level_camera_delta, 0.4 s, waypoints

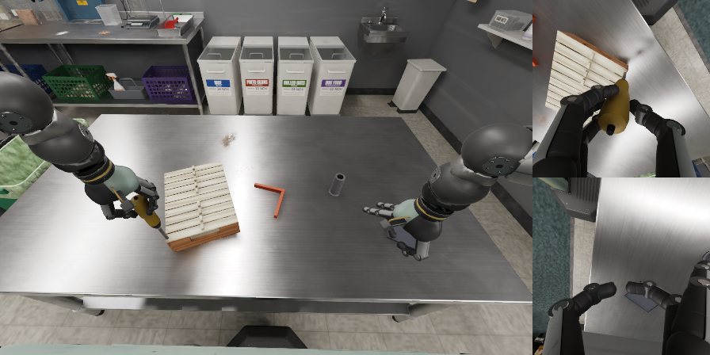R 331 509 233, 0 100 0, -29 0 96, 12, tips 0 -16 129, 23 101 131, 0 14 131, -23 103 129. L -318 445 290, 5 99 9, -73 10 -67, 30, tips 0 18 143, 23 -12 144, 0 -29 146, -23 -14 145. Base. Camera 702, 0 75 66, 100 0 0

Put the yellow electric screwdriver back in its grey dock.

R499500500500500500501t500500500i500502498m500500500r500500501 L440505448534500461485t500475488i500505498m500534486r500506498 B500500500
